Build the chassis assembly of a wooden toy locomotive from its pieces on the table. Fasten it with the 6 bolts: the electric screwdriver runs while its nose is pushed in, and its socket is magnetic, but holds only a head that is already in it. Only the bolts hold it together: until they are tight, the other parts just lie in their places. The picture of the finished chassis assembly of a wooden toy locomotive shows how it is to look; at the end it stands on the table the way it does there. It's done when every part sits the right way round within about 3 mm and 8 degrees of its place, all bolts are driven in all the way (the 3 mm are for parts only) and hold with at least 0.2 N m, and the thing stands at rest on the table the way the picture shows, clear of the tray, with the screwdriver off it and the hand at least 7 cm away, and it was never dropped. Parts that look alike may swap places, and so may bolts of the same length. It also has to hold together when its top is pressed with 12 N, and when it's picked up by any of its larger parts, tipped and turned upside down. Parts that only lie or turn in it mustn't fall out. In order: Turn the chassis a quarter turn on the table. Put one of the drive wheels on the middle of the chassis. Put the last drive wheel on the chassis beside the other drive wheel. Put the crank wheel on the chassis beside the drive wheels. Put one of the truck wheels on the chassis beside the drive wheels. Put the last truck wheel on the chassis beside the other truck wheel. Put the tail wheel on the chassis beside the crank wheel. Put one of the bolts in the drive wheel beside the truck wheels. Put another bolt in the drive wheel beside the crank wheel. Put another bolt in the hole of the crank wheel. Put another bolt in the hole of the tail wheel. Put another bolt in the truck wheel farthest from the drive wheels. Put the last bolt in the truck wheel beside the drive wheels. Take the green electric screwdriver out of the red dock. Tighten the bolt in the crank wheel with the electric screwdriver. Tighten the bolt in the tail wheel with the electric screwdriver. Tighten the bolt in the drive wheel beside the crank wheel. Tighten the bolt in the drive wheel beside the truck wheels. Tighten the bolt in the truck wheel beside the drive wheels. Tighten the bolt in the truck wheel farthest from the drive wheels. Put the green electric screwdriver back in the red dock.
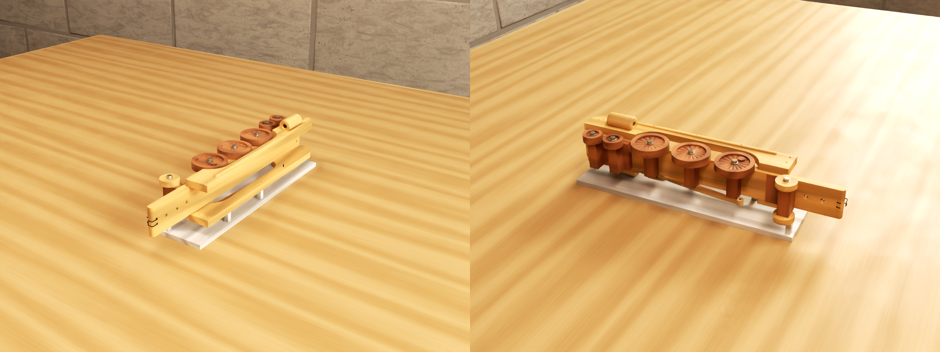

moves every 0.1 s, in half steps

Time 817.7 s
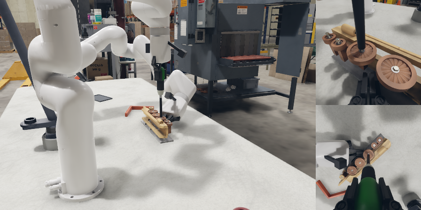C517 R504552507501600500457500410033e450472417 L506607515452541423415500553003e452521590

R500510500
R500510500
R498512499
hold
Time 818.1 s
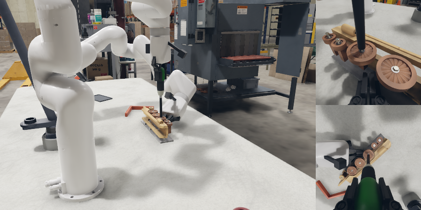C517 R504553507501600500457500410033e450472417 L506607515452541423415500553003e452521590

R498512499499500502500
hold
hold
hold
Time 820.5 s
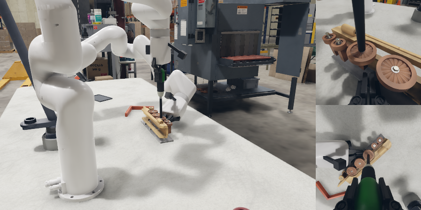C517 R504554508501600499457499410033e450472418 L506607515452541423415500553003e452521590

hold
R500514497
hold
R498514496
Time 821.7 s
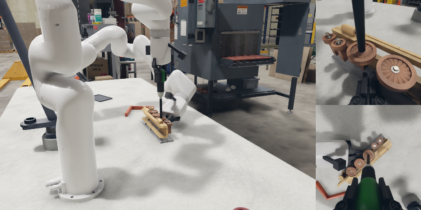C517 R504554508501600499458499409033e450472418 L506607515452541423415500553003e452521590

hold
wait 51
R498512496
R498508496
R498502496
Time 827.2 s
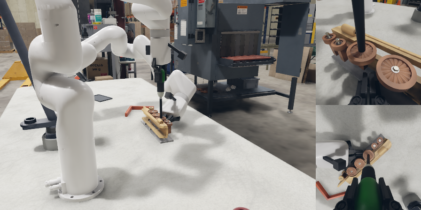C517 R504554508501600499457499410033e450472418 L506607515452541423415500553003e452521590

R498492496
R500480497498500503500
R502470494
R507458488
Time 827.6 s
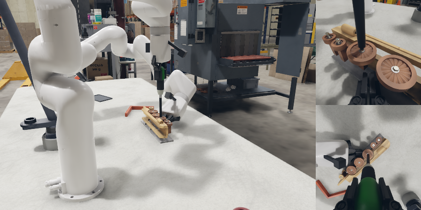C517 R504550507500600499457499410033e450472417 L506607515452541423415500553003e452521590

R514468478
R521480468
R521492465
R517496470
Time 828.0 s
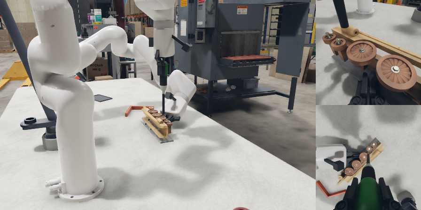C517 R507546501499600498457498410033e448472414 L506607515452541423415500553003e452521590

R509496484
R505498494
hold
hold
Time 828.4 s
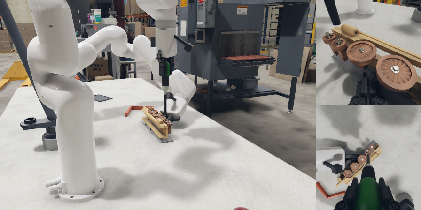C517 R509546499499600498457498410033e448472414 L506607515452541423415500553003e452521590

R500498500
Re492500504
hold
hold
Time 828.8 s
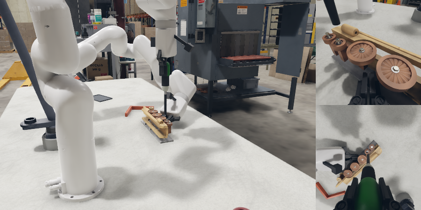C517 R508546499499600498457498410033e447472414 L506607515452541423415500553003e452521590

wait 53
R500500500500504500500
R500502500501510498500
R503506500501516498500
R503506500501522498500
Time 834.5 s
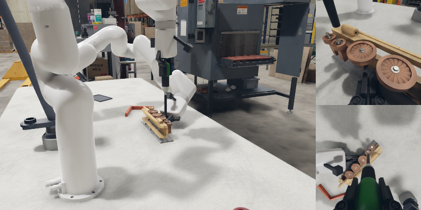C517 R508546499500600499453499412033e446472414 L506607515452541423415500553003e452521590

R504508498500526500500
R503508500501526498500
R503510500501524498500
R503510500500518500500
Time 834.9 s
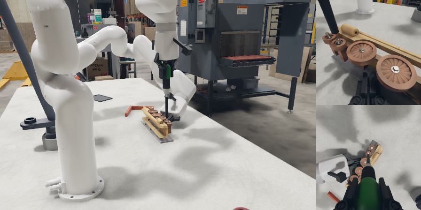C517 R509549499500600499438500422033e446472414 L506607515452541423415500553003e452521590

R503508500500512500500
R502506501500508500500
hold
R500502500
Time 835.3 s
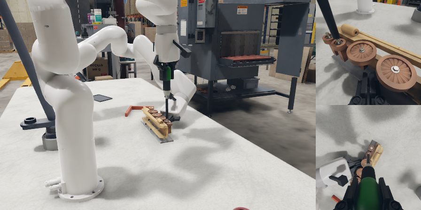C517 R510550499500600499431500427033e447472414 L506607515452541423415500553003e452521590

hold
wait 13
R499498502
hold
hold
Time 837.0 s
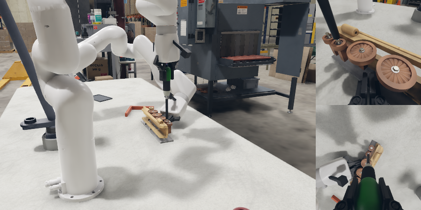C517 R509551499500600499431500427033e447472414 L506607515452541423415500553003e452521590

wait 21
R500500500
hold
R500502500
R500502500
R500502500
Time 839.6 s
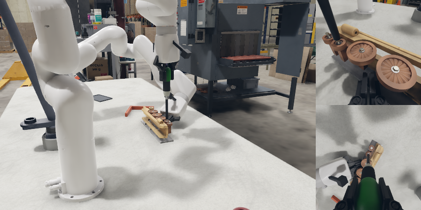C517 R510551499500600499431500427033e447472415 L506607515452541423415500553003e452521590

R500502500
hold
R501502498
hold
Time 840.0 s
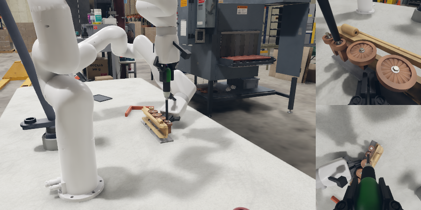C517 R510552499500600499431499427033e447472415 L506607515452541423415500553003e452521590

hold
R500500500503500500500
hold
hold
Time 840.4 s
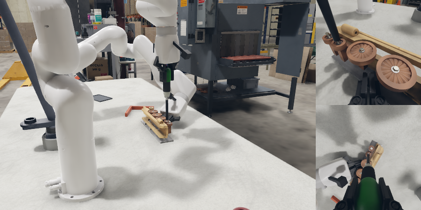C517 R510552499500600499431500427033e447472414 L506607515452541423415500553003e452521590

R500502500
hold
hold
hold
hold
